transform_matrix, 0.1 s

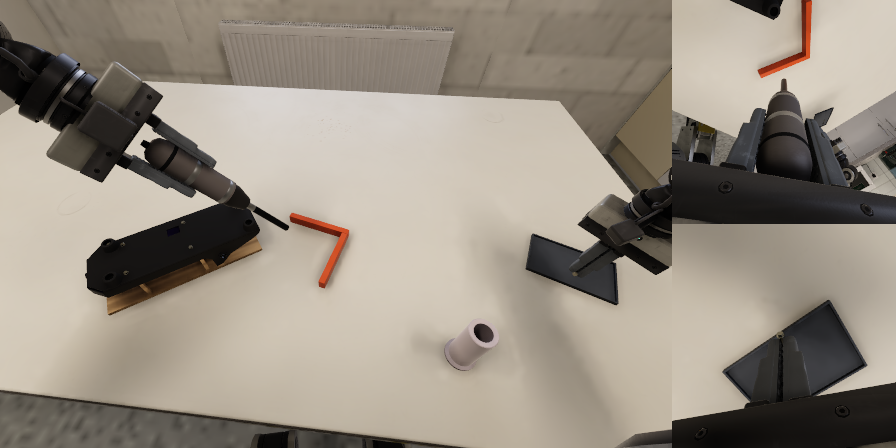R 333 -454 53, 0 13 -99, 84 54 7, 2. L 418 140 242, 2 -62 -78, 58 -63 51, 35. Base. Head -6 50. Camera 117 -8 482, 64 -7 -77, -10 -99 0
right matrix: -0.550 0.835 0.001 0.333 0.828 0.545 0.132 -0.454 0.110 0.073 -0.991 0.053; gripper: 0.002
left matrix: 0.813 0.582 0.015 0.418 0.463 -0.630 -0.624 0.140 -0.353 0.514 -0.782 0.242; gripper: 0.035
base: 0.000 0.000 0.000
head: -0.104 0.873

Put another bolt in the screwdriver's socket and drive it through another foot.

right matrix: -0.496 0.868 0.000 0.344 0.850 0.486 0.204 -0.402 0.177 0.101 -0.979 0.058; gripper: 0.000
left matrix: 0.813 0.582 0.016 0.418 0.462 -0.628 -0.626 0.140 -0.354 0.516 -0.780 0.243; gripper: 0.025
